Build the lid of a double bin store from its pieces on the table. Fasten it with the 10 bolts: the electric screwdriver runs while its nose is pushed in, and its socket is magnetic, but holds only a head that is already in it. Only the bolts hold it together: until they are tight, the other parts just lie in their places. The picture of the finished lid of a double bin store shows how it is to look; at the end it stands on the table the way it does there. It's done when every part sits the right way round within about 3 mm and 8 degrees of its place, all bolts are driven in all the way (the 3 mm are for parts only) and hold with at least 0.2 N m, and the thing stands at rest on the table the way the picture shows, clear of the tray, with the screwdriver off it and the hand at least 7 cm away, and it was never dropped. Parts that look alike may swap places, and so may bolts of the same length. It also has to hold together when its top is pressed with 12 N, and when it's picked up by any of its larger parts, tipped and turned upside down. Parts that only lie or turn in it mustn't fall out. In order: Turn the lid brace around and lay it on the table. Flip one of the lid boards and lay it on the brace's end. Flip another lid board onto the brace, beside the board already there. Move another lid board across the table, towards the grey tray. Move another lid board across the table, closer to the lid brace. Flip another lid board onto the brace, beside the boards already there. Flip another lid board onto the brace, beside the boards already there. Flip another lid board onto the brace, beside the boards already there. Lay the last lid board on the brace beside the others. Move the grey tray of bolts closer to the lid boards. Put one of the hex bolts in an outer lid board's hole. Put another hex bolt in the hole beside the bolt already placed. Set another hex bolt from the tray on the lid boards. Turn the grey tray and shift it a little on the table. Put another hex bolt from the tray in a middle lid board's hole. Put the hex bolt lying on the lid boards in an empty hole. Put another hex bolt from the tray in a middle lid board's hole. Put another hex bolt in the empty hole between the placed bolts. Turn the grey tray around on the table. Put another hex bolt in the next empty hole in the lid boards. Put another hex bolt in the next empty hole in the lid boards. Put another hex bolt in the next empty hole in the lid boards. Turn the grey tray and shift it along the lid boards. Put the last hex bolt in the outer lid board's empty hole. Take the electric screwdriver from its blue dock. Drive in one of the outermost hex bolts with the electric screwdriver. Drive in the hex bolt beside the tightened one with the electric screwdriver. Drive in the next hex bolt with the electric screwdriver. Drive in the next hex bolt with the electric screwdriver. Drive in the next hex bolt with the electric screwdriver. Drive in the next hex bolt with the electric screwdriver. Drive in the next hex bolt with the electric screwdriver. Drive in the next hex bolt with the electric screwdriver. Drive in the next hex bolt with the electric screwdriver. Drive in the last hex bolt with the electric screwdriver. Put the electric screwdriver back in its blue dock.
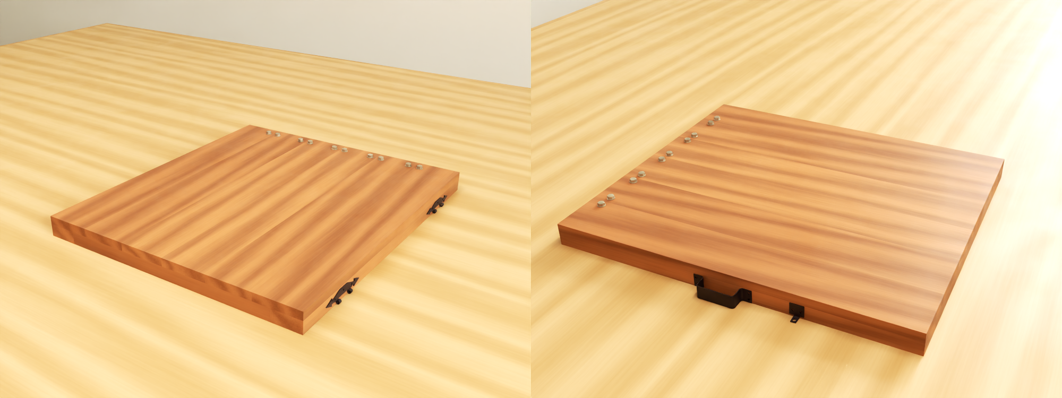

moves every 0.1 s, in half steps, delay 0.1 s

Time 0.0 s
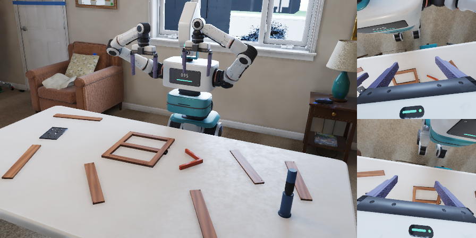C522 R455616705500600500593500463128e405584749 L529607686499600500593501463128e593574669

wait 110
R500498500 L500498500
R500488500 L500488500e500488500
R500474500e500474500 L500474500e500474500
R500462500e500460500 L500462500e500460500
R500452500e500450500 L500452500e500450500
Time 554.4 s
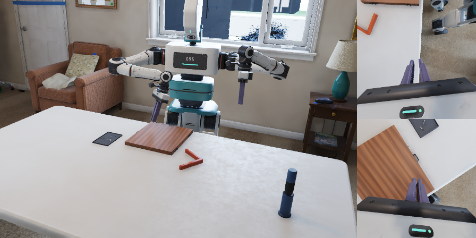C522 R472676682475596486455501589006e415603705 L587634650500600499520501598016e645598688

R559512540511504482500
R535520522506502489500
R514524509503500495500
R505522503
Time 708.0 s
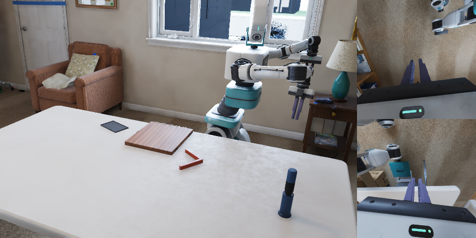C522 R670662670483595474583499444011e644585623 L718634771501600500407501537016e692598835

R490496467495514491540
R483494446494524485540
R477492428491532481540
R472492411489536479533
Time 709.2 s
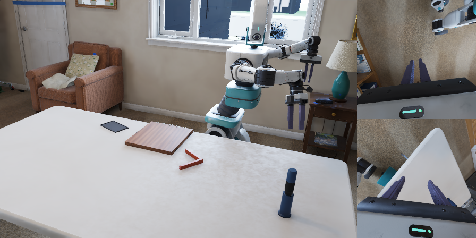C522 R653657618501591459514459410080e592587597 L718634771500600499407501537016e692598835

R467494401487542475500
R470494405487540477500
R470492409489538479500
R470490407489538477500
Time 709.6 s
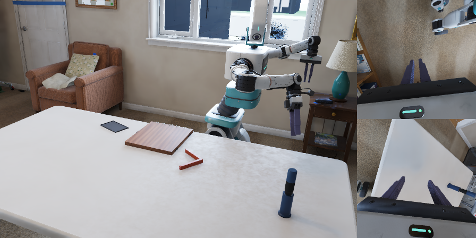C522 R646656599503587452481453414080e578592597 L718634771500600499407501537016e692598835

R469492403487540475500
R468494405487540477500
R466496410487540477500
R466492408487540477500
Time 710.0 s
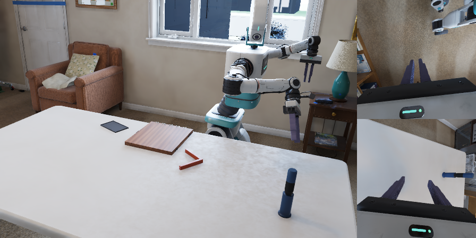C522 R638654575501582443445453431080e562597600 L718634771500600499407501537016e692598835

R465486404487540475500
R465486404487540475500
R466490406487540475500e485512506
R466490408487540475500
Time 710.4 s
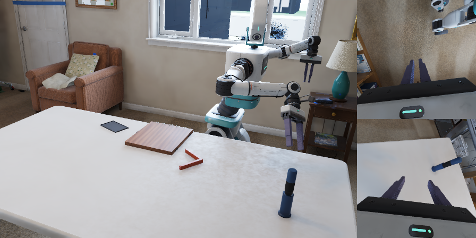C522 R631652557498577436421459454080e558598602 L718634771501600500407501537016e692598835

R466488408487538477500
R466486406487540477500
R467488403487540475500
R467492403487540475500
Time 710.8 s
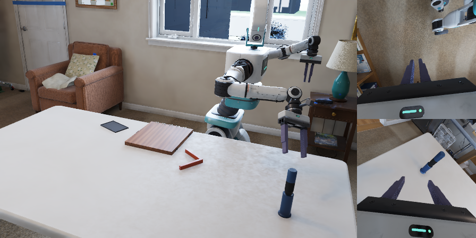C522 R623650536490572431405472484080e557599602 L718634771501600500407501537016e692598835

R464494406487540475500
R466494412487538477500
R470494423489534479500e531484490
R478496442492526485500
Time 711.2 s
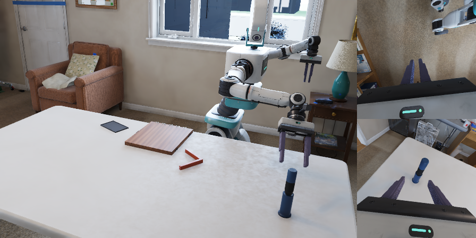C522 R615648515481568429402490517080e563598600 L718634771501600500407501537016e692598835

R487498463495516489500
R498500482495508495500
hold
hold
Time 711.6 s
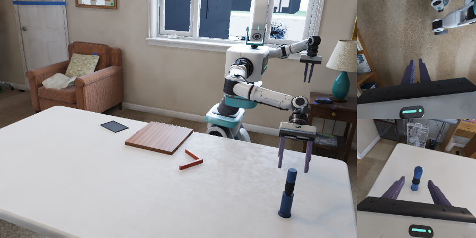C522 R612647505477567429405500531080e568596598 L718634771501600500407501537016e692597835

hold
hold
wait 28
R498502498
R497504494
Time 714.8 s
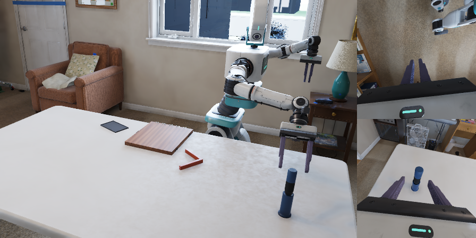C522 R612647505477567429405500531080e567596598 L718634771501600500407501537016e692597835

R495508489
R491518479
R486528472500500500470
R485534466
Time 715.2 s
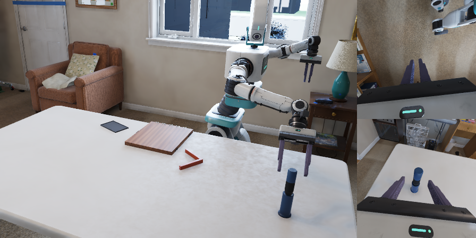C522 R610651501477567429405500531080e569597598 L718634771501600500407501537016e692597835

R487536463
R487532465
R490528469
R493522477
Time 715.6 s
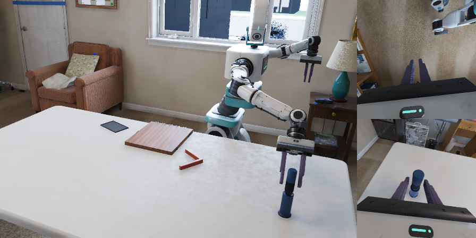C522 R607658494477567429405500531050e573598597 L718634771501600500407501537016e692597835

R496516482
R498510486
R497508492
R498504496
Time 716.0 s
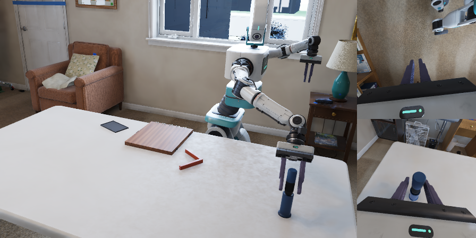C522 R606661490477567429405500531050e578599597 L718634771501600500407501537016e692597835

hold
hold
R502500500500500500466
hold
R500500500
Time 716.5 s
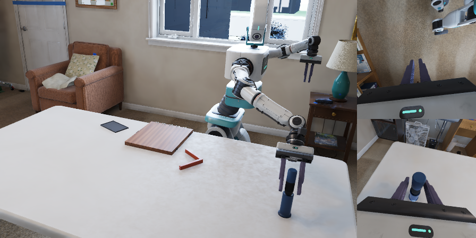C522 R606662490477567429405500531050e578599597 L718634771501600500407501537016e692597835

hold
hold
hold
hold
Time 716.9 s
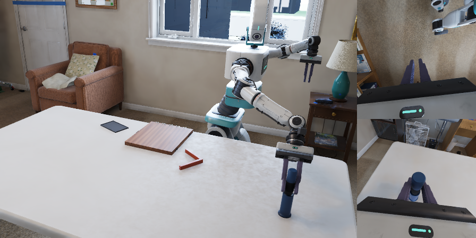C522 R606662490477567429405500531032e578599597 L718634771501600500407501537016e692597835

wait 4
R502496500
R502490500
R502476502
R500466502
R498456500
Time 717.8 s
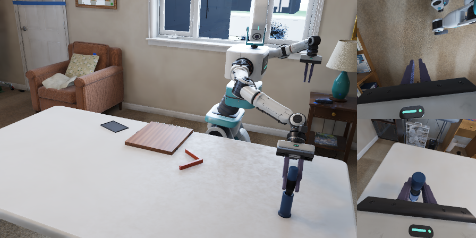C522 R606658490477567429405500531032e577598597 L718634771500600500407501537016e692597835

R496450501
R496440502
R498432500
R500432498
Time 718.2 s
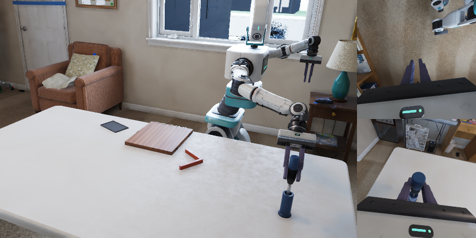C522 R606647490477567429405500531032e575596597 L718634771501600500407501537016e692597835

R500438498500500500500
R502452498
R502468498
R502486498
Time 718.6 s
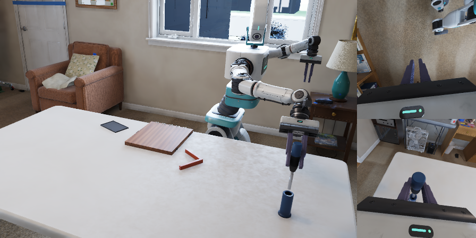C522 R606635490477567430405500531032e575594597 L718634771501600500407501537016e692597835

hold
hold
R500498502
hold
hold
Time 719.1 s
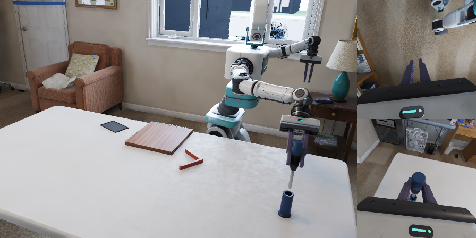C522 R606634490477567429405500531032e575594597 L718634771501600500407501537016e692597835

R500498500
hold
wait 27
B495500500
B486500500
